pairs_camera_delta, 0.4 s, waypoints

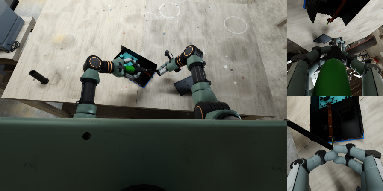R 92 -141 838, -60 22 77, 53 -61 59, 0, tips 0 -4 129, 12 5 130, -12 3 130. L -33 -139 744, 80 -4 60, 1 -100 -9, 20, tips 0 19 145, 12 -17 146, -12 -19 146. Base. Camera 830, 0 -36 -93

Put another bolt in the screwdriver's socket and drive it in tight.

R: position x=+1 y=+0 z=+1 thumb thumb_x=+0 thumb_y=+2 thumb_z=-2 index index_x=+0 index_y=-2 index_z=-1 middle middle_x=+0 middle_y=-1 middle_z=-1 | L: position x=+1 y=+0 z=+0 rotation rx=+0.0 ry=+0.0 rz=+0.1 grip=-15 thumb thumb_x=+0 thumb_y=-30 thumb_z=-15 index index_x=+0 index_y=+26 index_z=-13 middle middle_x=+0 middle_y=+28 middle_z=-13 | base forward=+0 left=+0 turn_left=+0.0
